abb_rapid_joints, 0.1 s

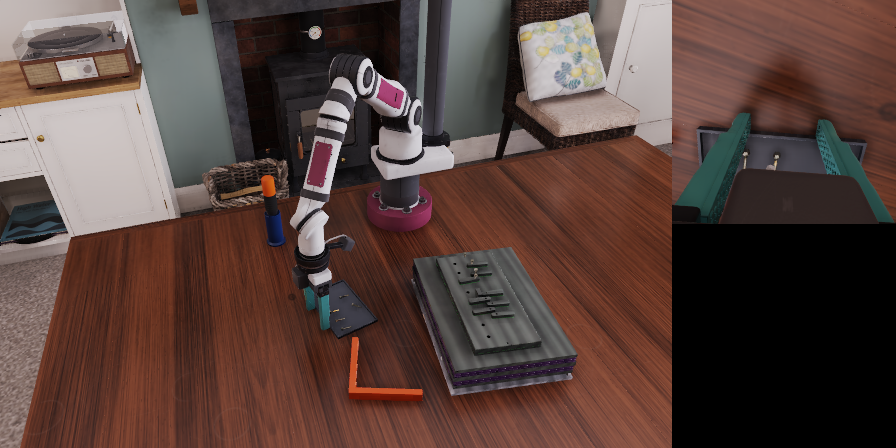R joints 43 48 97 -11 40 23, 315 -294 774, 1 -1 -100, -97 -25 0, 56. Camera 1127 -416 1604, -79 17 -59, 25 97 -5
MoveAbsJ [42.9,47.8,97.1,-10.8,40.0,22.6], vmax, fine, tool0;
g_MoveTo 56.1;

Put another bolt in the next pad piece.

MoveAbsJ [42.3,47.1,98.9,-10.2,39.1,23.1], vmax, fine, tool0;
